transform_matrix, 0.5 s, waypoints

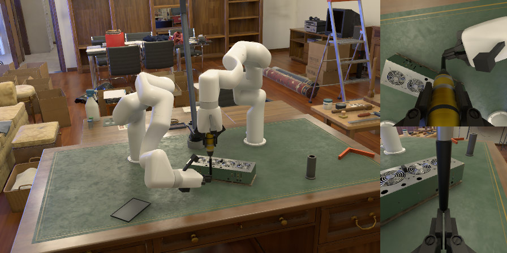R 507 -85 74, -27 91 -30, 96 28 0, 2. L 501 -61 246, 1 -1 -100, -12 -99 0, 32. Camera 1867 -446 856, -91 20 -36, 23 97 -5
right matrix: -0.086 0.959 -0.270 0.507 0.288 0.283 0.915 -0.085 0.954 0.001 -0.301 0.074; gripper: 0.002
left matrix: 0.993 -0.122 0.005 0.501 -0.122 -0.993 -0.005 -0.061 0.006 0.004 -1.000 0.246; gripper: 0.032

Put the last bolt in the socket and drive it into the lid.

right matrix: -0.092 0.959 -0.268 0.507 0.294 0.283 0.913 -0.085 0.951 0.005 -0.308 0.073; gripper: 0.016
left matrix: 0.993 -0.122 0.007 0.501 -0.122 -0.993 -0.007 -0.061 0.008 0.006 -1.000 0.247; gripper: 0.000
